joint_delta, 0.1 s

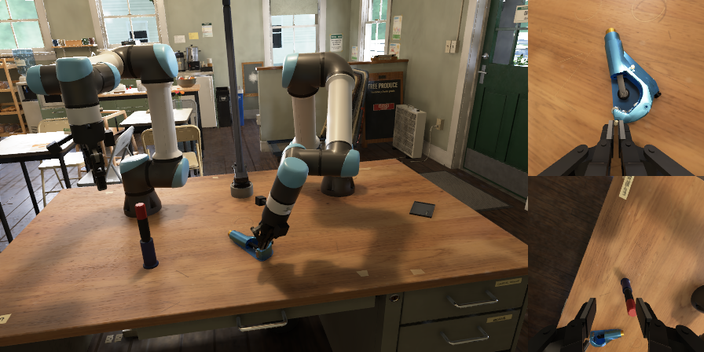R joints -13 -2 95 92 90 53, 553 -398 330, 1 0 -100, -91 -41 0, 54. L joints 19 28 97 114 69 -140, 532 26 71, -28 -28 -92, -41 90 -15, 5. Camera 1472 -83 659, -92 12 -37, 14 99 -4

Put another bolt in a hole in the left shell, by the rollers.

L499503498498501499495
